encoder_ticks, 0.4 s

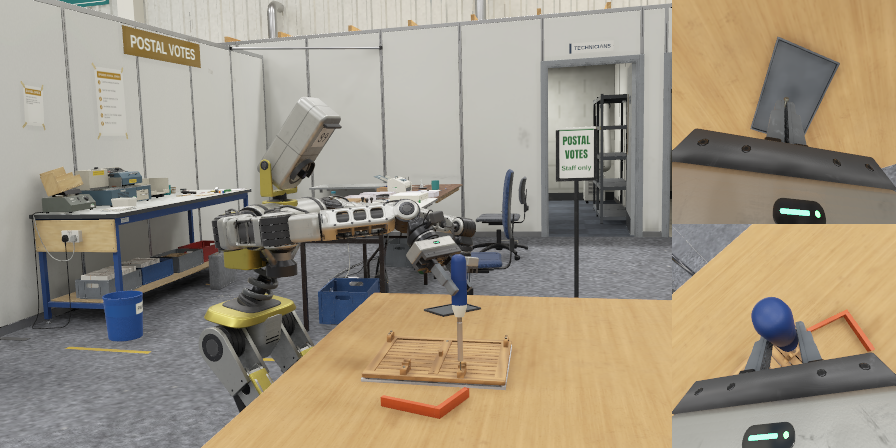R joints 97 29 -91 65 -124 67 -120, 706 -238 213, 70 -20 -69, -28 -96 -1, 33. L joints 74 72 -80 95 -83 83 -87, 423 363 48, -4 -20 -98, -95 32 -3, 2. Torso joints 310. Base. Camera 1326 -1593 529, -56 82 -12, 83 56 -4
3148,2379,1009,2792,633,2809,681,33,2891,2865,1140,3128,1099,2991,1062,2,310,0,0,2048

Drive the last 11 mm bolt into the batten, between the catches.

3143,2380,1007,2794,628,2804,686,24,2852,2809,1182,3087,1263,2944,1085,5,310,0,0,2048
